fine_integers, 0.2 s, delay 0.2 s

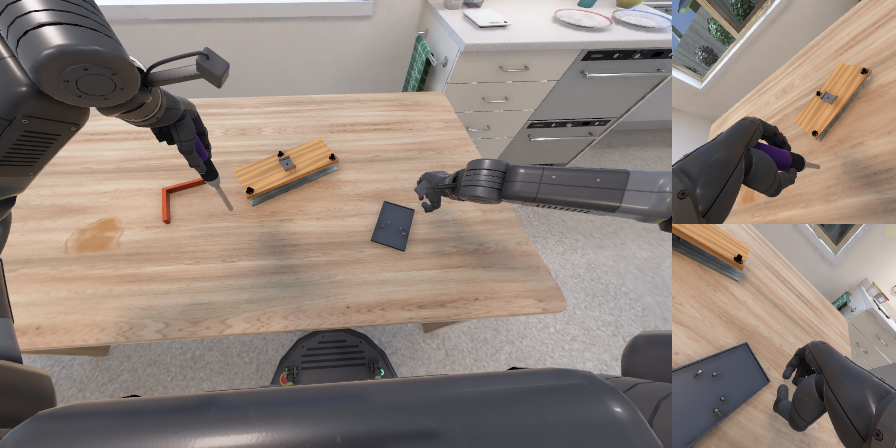R 477 -270 58, 0 0 -100, 100 6 0, 2, tips 17 35 106, 18 59 107, 6 43 74, -10 40 66, -22 39 60. L 435 217 277, -8 5 -100, -98 -19 7, 23, tips 15 -28 124, 22 -66 125, 6 -66 125, -10 -43 56, -22 -42 51. Base. Head -3 53. Camera 107 -5 559, 53 -4 -85, -6 -100 0
47665,-26997,5806,-21519,-22860,51,157,1747,3455,10636,1827,5897,10737,613,4326,7427,-964,4036,6635,-2157,3936,5990,43459,21664,27669,24118,-19932,-1480,2339,1512,-2787,12359,2220,-6607,12464,650,-6644,12453,-990,-4303,5592,-2168,-4158,5093,0,0,0,-590,9224

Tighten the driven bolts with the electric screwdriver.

47652,-26978,5832,-21519,-22860,51,121,1753,3459,10636,1814,5914,10735,606,4323,7433,-966,4024,6568,-2146,3936,5953,43453,21645,27766,24123,-19935,-1482,836,1639,-4978,11653,2102,-5687,12183,657,-5645,12056,-988,-4266,5570,-2132,-4159,5095,16,26,4,-592,9224
